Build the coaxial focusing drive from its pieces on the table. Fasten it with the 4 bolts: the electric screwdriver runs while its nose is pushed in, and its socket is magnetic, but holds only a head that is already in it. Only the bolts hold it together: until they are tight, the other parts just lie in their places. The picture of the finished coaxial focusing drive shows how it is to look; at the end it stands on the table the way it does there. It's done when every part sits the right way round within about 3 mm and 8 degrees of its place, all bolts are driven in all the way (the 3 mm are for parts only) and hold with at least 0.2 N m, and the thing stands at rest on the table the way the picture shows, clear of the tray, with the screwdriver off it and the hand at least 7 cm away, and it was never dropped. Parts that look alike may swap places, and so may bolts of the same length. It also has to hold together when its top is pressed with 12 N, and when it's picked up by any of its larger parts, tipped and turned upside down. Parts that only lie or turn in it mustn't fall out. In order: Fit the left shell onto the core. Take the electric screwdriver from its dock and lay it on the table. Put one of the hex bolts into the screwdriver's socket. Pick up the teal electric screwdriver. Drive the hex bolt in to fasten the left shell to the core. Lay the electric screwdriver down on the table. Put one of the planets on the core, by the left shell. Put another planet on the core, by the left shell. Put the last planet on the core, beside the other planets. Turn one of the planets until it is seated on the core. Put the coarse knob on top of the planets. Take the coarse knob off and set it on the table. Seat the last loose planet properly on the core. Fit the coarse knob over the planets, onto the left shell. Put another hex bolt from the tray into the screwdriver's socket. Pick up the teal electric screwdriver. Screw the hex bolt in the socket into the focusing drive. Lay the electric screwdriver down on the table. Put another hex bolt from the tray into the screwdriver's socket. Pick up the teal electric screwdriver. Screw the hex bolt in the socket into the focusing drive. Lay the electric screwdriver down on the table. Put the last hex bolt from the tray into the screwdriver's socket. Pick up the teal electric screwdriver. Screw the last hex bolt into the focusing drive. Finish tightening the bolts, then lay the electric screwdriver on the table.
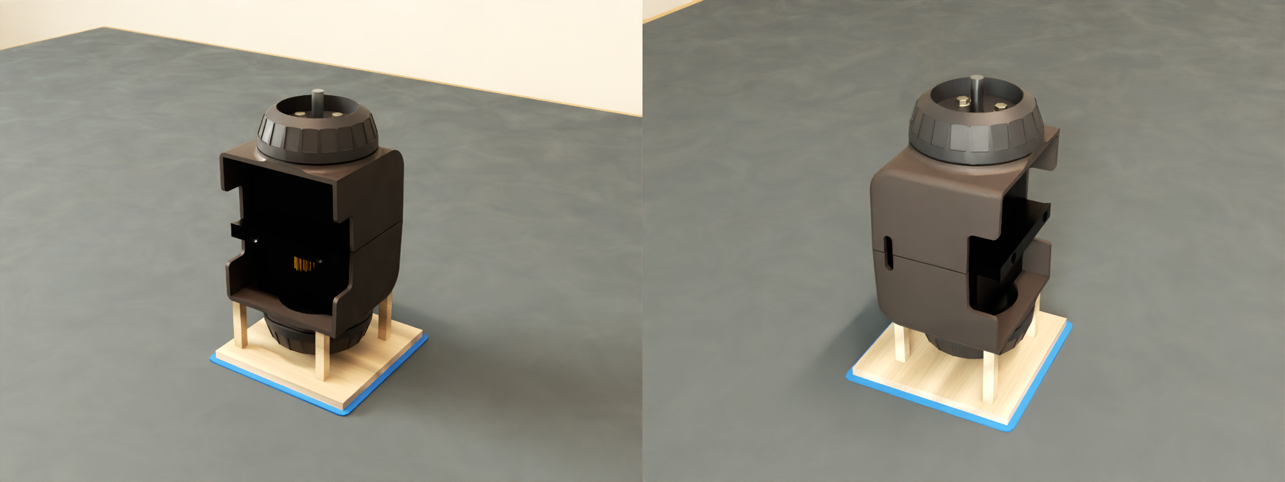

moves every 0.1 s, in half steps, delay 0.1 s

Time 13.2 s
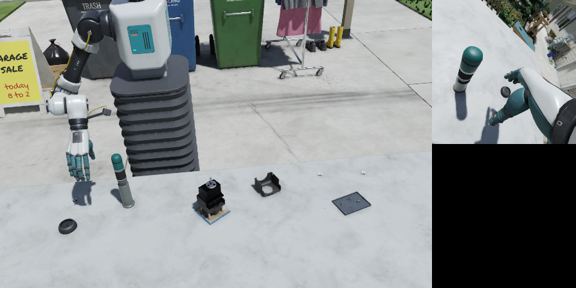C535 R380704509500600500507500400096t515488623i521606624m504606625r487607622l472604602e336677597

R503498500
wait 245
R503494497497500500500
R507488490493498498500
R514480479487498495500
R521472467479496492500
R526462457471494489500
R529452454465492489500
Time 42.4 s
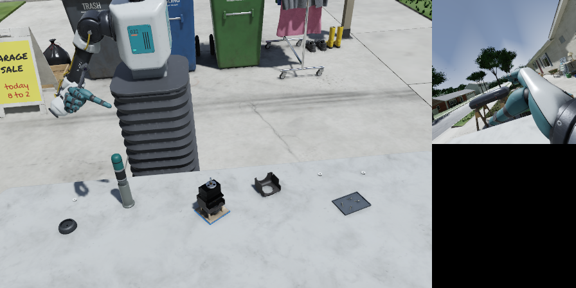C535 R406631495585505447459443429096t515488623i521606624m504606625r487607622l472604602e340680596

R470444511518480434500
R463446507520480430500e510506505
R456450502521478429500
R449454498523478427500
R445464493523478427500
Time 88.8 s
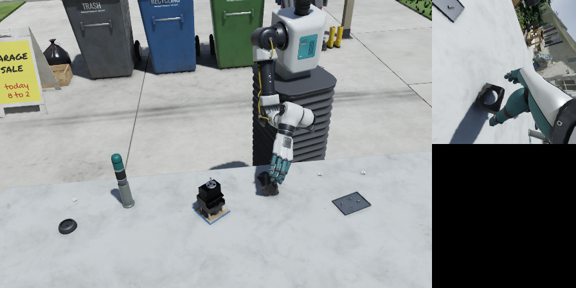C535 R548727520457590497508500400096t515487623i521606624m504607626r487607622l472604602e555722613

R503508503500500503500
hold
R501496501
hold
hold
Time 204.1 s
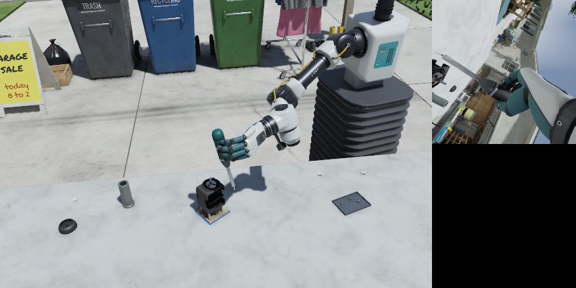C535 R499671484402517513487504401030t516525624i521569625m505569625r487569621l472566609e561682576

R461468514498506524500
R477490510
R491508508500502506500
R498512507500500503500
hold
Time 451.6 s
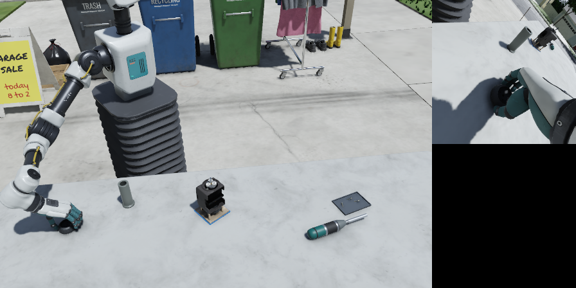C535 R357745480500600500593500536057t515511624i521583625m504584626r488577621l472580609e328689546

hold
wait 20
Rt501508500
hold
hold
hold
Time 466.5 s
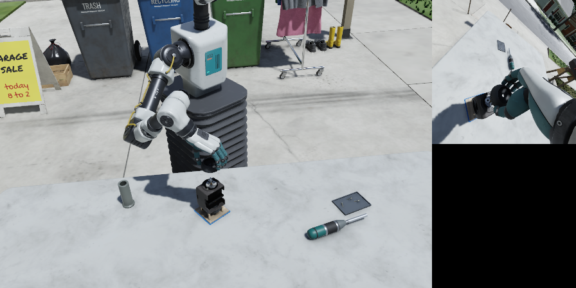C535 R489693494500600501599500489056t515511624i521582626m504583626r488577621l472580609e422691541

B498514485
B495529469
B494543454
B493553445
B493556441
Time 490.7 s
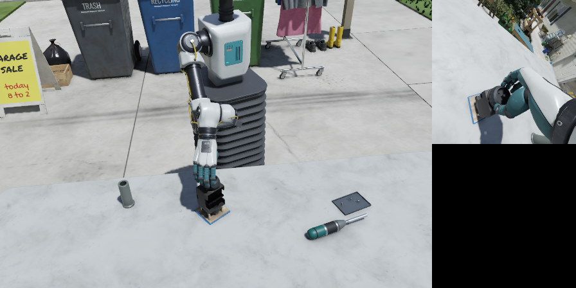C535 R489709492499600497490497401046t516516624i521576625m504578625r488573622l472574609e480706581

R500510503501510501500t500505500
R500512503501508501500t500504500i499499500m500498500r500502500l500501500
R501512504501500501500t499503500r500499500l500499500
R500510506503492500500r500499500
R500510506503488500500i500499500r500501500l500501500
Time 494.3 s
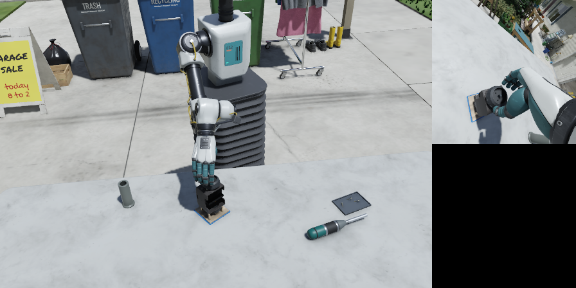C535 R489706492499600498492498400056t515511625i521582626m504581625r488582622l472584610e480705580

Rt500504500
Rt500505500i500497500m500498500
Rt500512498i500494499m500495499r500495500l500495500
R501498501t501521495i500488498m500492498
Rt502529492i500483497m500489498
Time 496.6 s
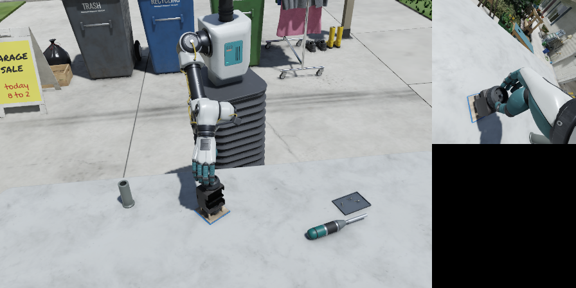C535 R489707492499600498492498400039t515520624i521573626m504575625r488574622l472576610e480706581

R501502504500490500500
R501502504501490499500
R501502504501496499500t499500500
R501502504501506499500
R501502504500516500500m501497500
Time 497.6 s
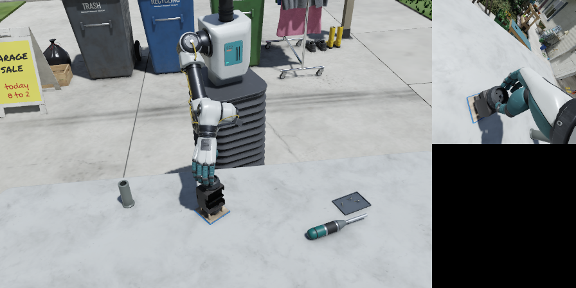C535 R489707492498600497487497401040t514519624i521573626m504575625r488574622l472576610e481706581

R501502504503492500500m500496500
hold
Rm500495500
R501502504
hold
Rm500495499
hold
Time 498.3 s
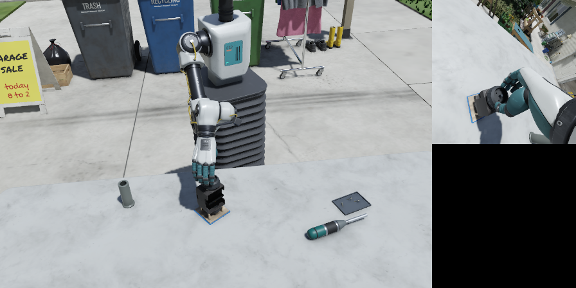C535 R489707492498600498491498400040t515520624i521573626m504575626r488574622l472576610e480706581

hold
Rm500495499
hold
hold
Rm500494499
Rt499501500
hold
hold
Rt499502499m500494498
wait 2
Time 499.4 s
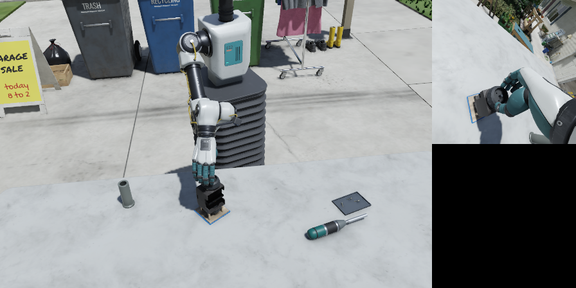C535 R489707492498600498491498400039t515520624i521574626m504574625r488574622l472576610e480706581

Rm501494499
hold
Rt499501500
hold
Rt499497500i500504500m500498499r500504500l501504500
Rt499490501i500510500m500505500r500509500l501507500
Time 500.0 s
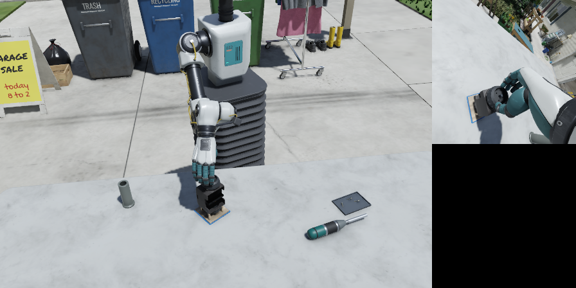C535 R489707492498600498491498400039t515520624i521574626m504574625r488574622l472576610e480706581

R503500503t499494501i500504500m500501500r500503500l500503500
R503498503500498500500t500485500i500510500m500511500r500510500l500508500
Rt501491500m500512500
Rt501494500l501504500
Rt501500500l500503499
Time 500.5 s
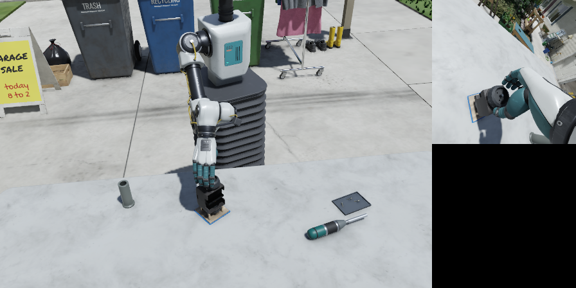C535 R489707492498600498492498400065t514505625i521586626m504584625r488586622l472588610e480706581

Rm500501501
Ri500501500
R501502501m500499500
R501508501
R501516504
R501516504
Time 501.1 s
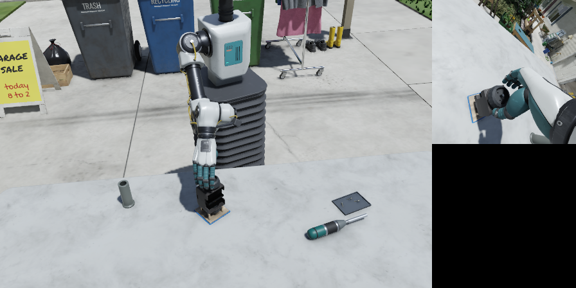C535 R489708492498600498492498400068t515505625i521588626m504588625r488588622l473589609e480706581

R501512504
hold
hold
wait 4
Rt500504500i500497500m500495500r500496500l500498500
Rt500511500i500489500m500489500r500490500l500491500
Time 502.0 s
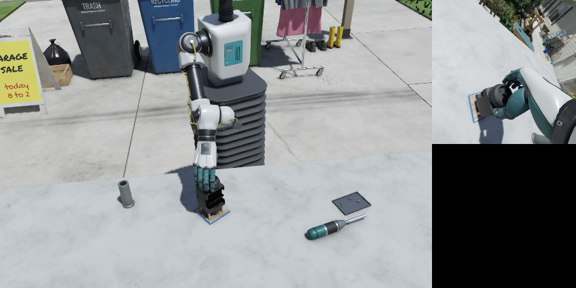C535 R489711492498600498492498400068t515505625i521588626m504588625r488588622l473589609e480708582

Rm500495500
Rt500499500i500502500m500500499r500497500l500498499
Rt500504500i500501500m500500499
Rt500506500i500499500m500498500
hold
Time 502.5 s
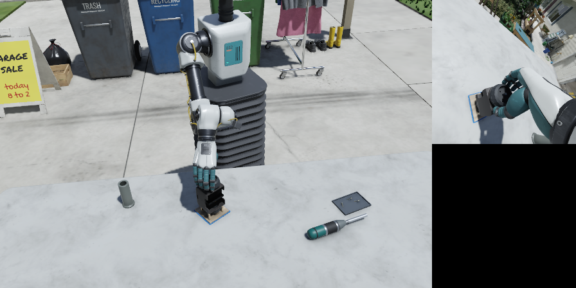C535 R489711492498600498492498400060t515510625i521585626m504584625r488580622l473582610e480707582

Rt500507499i500496499m500496500r500498500l500499500
hold
Rt500507499m500495499r500498500l500498500
Ri500496500r500498500
hold
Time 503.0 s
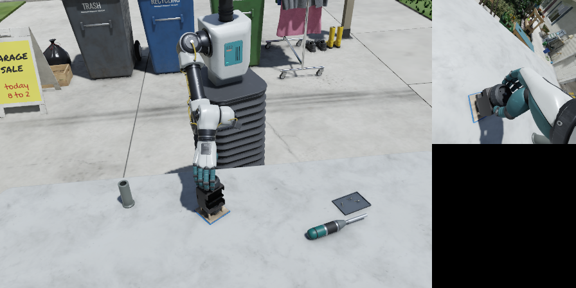C535 R489711492498600498492498400058t515511624i521584625m504584625r488579622l473581610e480707582

Rt500508500
hold
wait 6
R500498503
R500500503
R500500503500496500500
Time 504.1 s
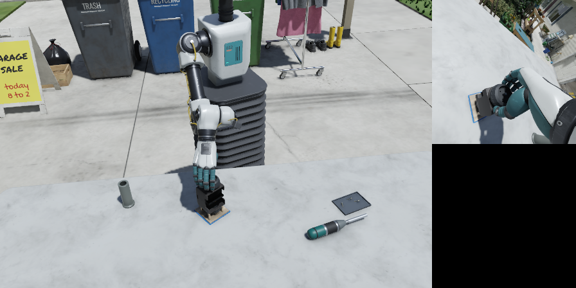C535 R489711492498600498492498400058t515511624i521584625m504583625r488578622l473580610e480708582

R500498503500492500500
R500498503500488500500
R503500503500488500500
R501500504500488500500
R501498504500488500500
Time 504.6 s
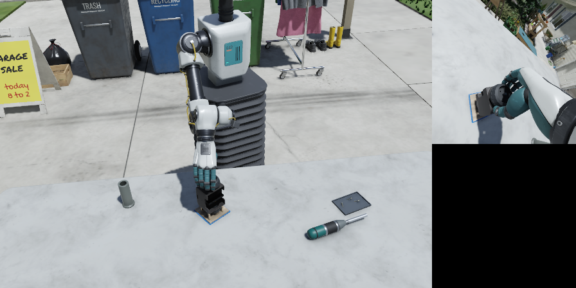C535 R489711492498600498499498400058t515510624i521584625m504583625r488577622l473580610e478708582

R500498503500490500500m501496500
R501500501500490500500
R501500501500490500500
R501498504501488499500
R500498503501488499500
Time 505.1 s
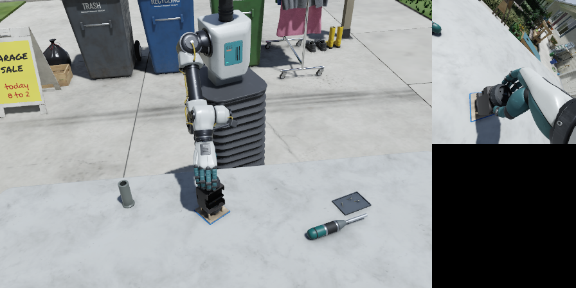C535 R489711492499600497508498400058t515510625i521584625m504583625r488577622l473580610e475708582

R500500503500488500500
R500500503500488500500
R501498504500492500500
R501498501501498501500
R501498501501506501500
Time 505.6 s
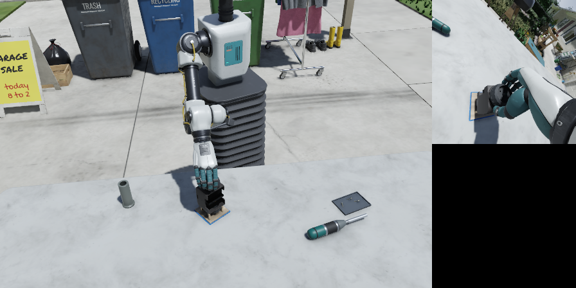C535 R489711492499600498516498401058t516511625i521584625m504584625r488577622l473580610e473708582

R503498503500510500500
R503498503500512500500
R501500501500512500500
R501498501500512500500
R501498501500512500500
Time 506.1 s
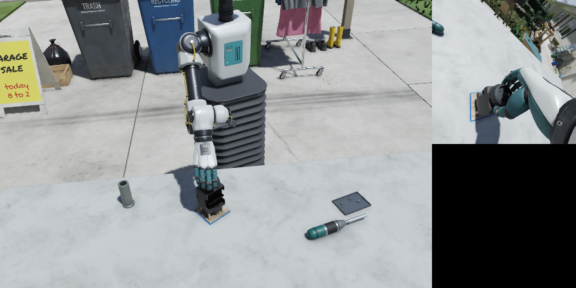C535 R489711492499600498509498400058t515510625i521584625m504583625r488577622l473580610e475708582

R503498503500512500500
R501498501500512500500
R501498501500512500500
R501498501500512500500
R501498501500512500500
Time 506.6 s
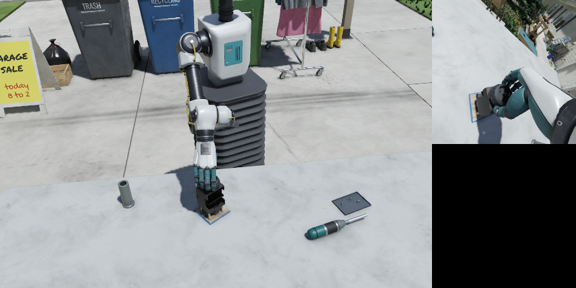C535 R489711492499600498499498400058t515510625i521584625m504583625r488577622l473580610e477708582

R501498501500512500500
R501498501500512500500
R501498501500512500500
R501498501500512500500
R501498501500512500500
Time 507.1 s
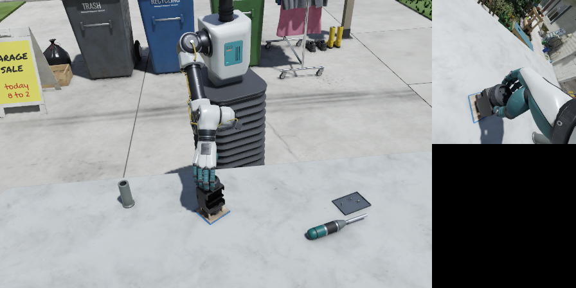C535 R489711492498600498490498401058t515510625i521584625m504583625r488577622l473580610e480707582

R501498501500512500500
R501498501500512500500
R501500501500510500500t501508499
R501500501500502500500
R501498501500496500500
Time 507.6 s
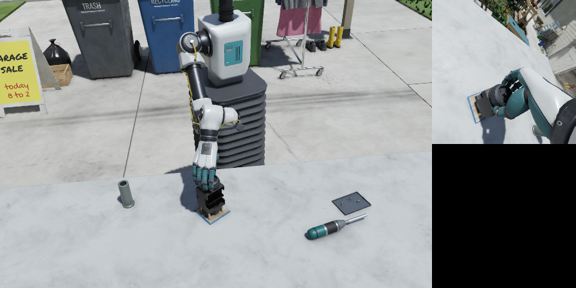C535 R489711492498600498481498402058t515510624i521584625m504583625r488577622l473580610e482707582

R500498503500490500500
R500498503500490500500
R500498503500488500500
R503498503500490500500t500508500
R503498503500490500500
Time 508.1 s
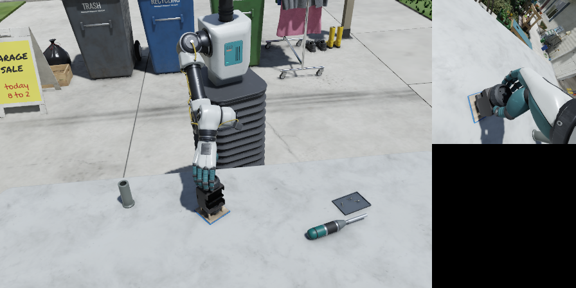C535 R489711492498600498489498401058t516510624i521583625m504583625r488577622l473580610e480707582

R501498501500490500500
hold
hold
hold
hold
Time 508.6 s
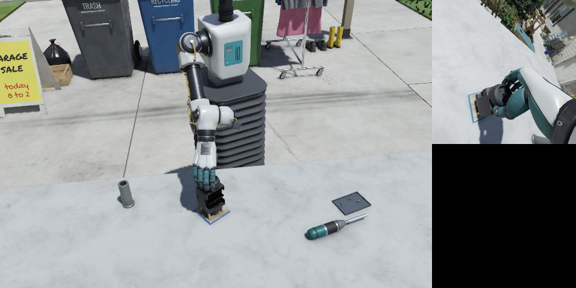C535 R489711492498600498494498400059t516510624i521584625m504583625r488577622l473580610e479707582

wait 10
Rt499506500i500498500m500497500
Rt500502500i500499500m500499500
R503496503t500499500i500501500m500501500r500501500l500501500
R503494503t500497500i500504500m500504500r500504500l500504500
R503492503t500496500i500504500m500504500l500503500
R501484501t500497500r500503500l500503500
R501476501t499503500i500499500m500499500r500504500l500503500
R500468503t499509500i500495500m500497500
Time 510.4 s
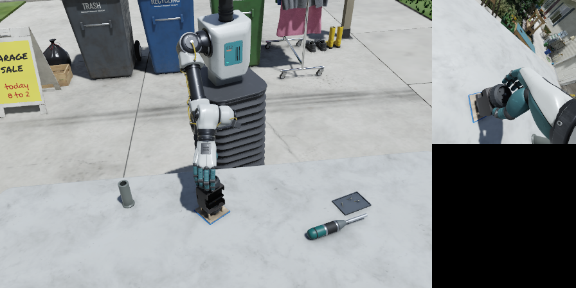C535 R489710492499600498494498400067t516506624i521588625m504587625r488581622l473584610e479707582

R500470503t500515499i500492500m500496500
R500478503t501518498i500490499m500494499
Rt500495500i500501500m500499500
Rm500501500
Rt499494501i500500501m500497501r500495500l499497500
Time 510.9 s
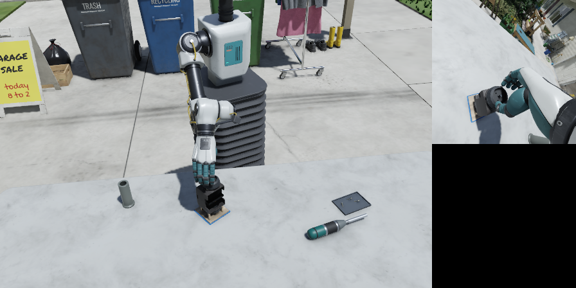C535 R489706492499600498494498400049t515517624i521581625m504582625r488584622l473586610e480705580

Ri500496500
Rm500496500
Rl501498500
Rt500504500i500495500m500495500r500495500l501496500
R501498501t500504500
Rt500501500i499500500m499500500l500495500
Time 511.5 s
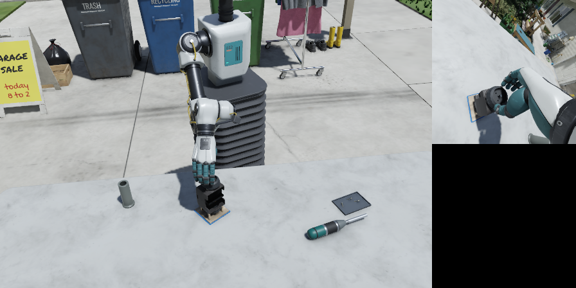C535 R489706492499600498494498400047t515516624i521577625m504578625r488579622l472582610e480705580

Rt501508499i500497500m500498499
Rt501515497i500493499m500496499
Rt501518497i500490499m500494499
Rt499495501i500502500m500500501
Rm500502501
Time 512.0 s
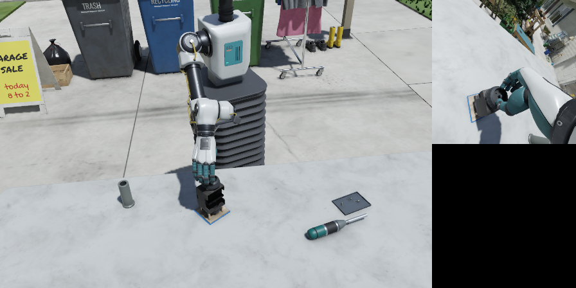C535 R489706492499600498494498400024t516531622i521568625m504572625r488575622l472577610e480705580

hold
hold
hold
R501498504
R501500504
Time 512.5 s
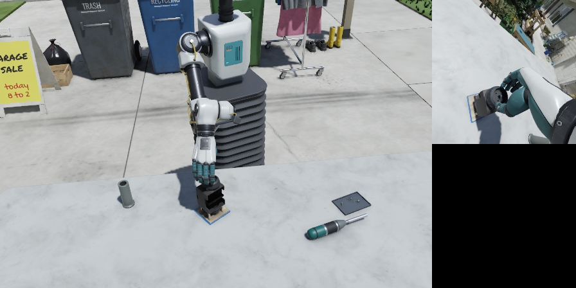C535 R489706492499600498494498400038t515520624i521574625m504574626r488575622l472577610e480705580

R503502503
R501502501
R501504501
R500504503
Rt501500500
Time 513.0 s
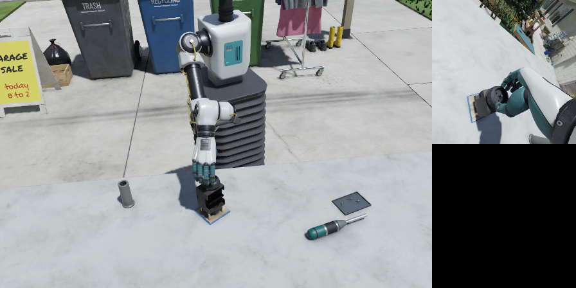C535 R489707492499600498494498400039t514520624i521574625m504574625r488575622l472577610e480706580

hold
R501504501500496500500
R503504503500492500500
R501502504500490500500m500498499
R501500504501490501500
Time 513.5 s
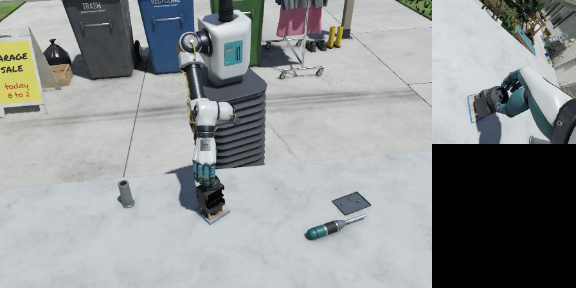C535 R489707492499600498497498400041t515519624i521574625m504576626r488575622l472577610e479706581

R501500504500500500500
R500500503500510500500
R500500503500518500500m500496500
R500500503503520500500t500501500
R503502503500512500500i500500501
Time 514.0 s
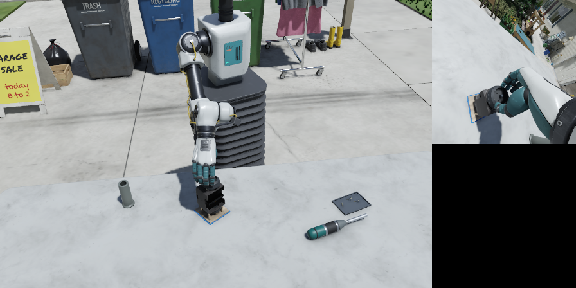C535 R489707492499600498492498400041t515519624i521574625m504576626r488575622l472577610e479706581

R501502504500500500500m501495499
R501502504500492500500t500501500
R501502504501490501500
hold
Ri500499499m500494498
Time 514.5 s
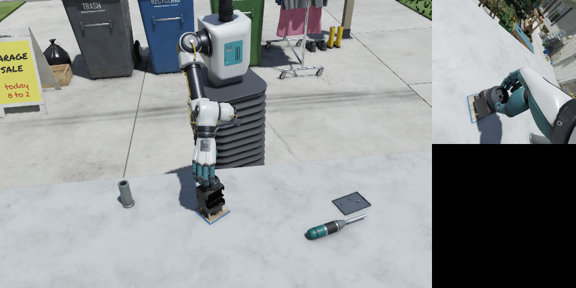C535 R489708492498600498493498400041t515519624i521574626m504576626r488575622l472577610e480706581

R501502504501498499500
Rt499502500m501493498
hold
hold
hold
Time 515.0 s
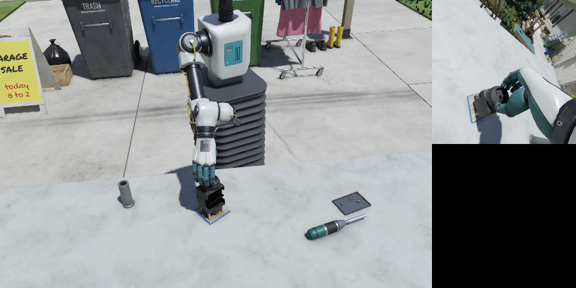C535 R489708492499600498494498400041t515519625i521574625m504575625r488575622l472577610e479706581

Rm500492498
Rt500503499
hold
hold
Ri499500500m500491498
Rm500496499r500494500l500495500
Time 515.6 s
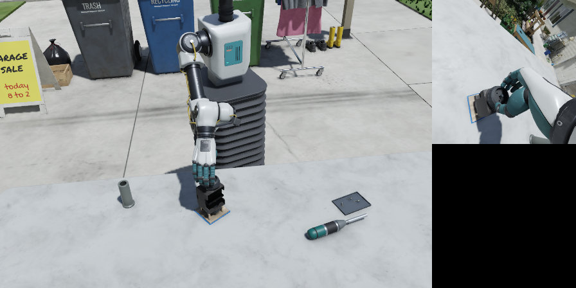C535 R489708492499600498494498400041t515519624i521574625m504575625r488575622l472577610e479706581

Rt501507499i500497500m500497499
hold
Rm501497500
hold
hold
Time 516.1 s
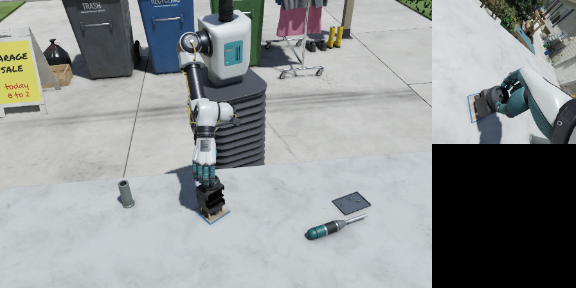C535 R489708492499600498494498400040t515520624i521574625m504576625r488569622l472572610e479706581

Rm500497499
hold
hold
hold
hold
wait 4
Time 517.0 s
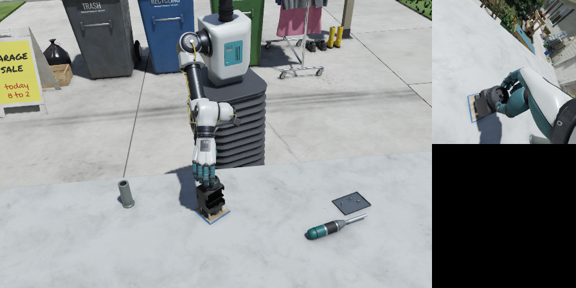C535 R489708492499600498494498400040t515520624i521574625m504576625r488569622l472572610e479706581

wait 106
Rr500501500
R503500503t500501500i500501500m500501500r500505500l500504500
R503498503t500494501i500506500m500504500r500511500l500510500
Rt500486501i500514500m500511500r500513500l500517499
Rt500484500i500514500m500512500r500513500l501512500
Rm500508500r500510500
Rt500496500i500502500
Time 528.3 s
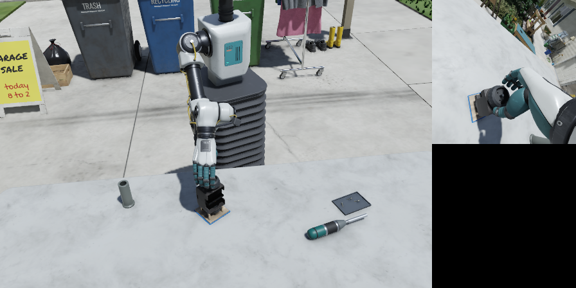C535 R489708492499600499494499400067t515506625i521588626m504587625r488585622l473589609e479706581

Rl500502499
R500498503t500501500
R501504501
R501508501l500499501
R501512504
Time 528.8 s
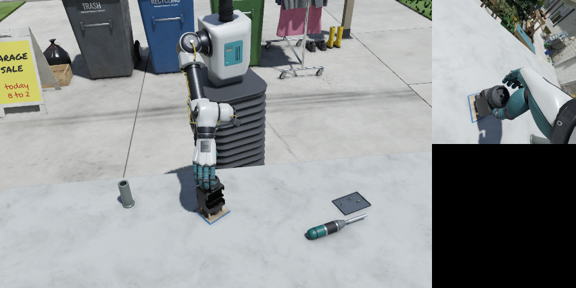C535 R489709492499600499494498400069t515505624i521588626m504589625r488589622l473590608e479706581

R501510504l500499501
R501506504l500501500
hold
hold
hold
hold
